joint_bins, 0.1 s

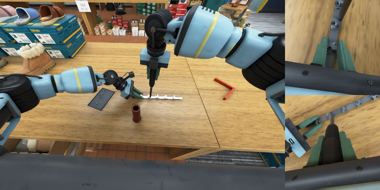R joints 126 12 -89 78 -85 94 75, 555 -28 941, -1 1 -100, -17 -99 -1, 27. L joints 108 32 -102 83 -54 38 -63, 560 34 781, 1 -74 -67, -100 -2 0, 19. Torso joints 365. Base. Camera 203 4 1258, 60 3 -80, 5 -100 0

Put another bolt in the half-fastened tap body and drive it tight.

128 128 128 128 128 128 128 0 128 128 128 128 128 128 128 0 128 128 128 128
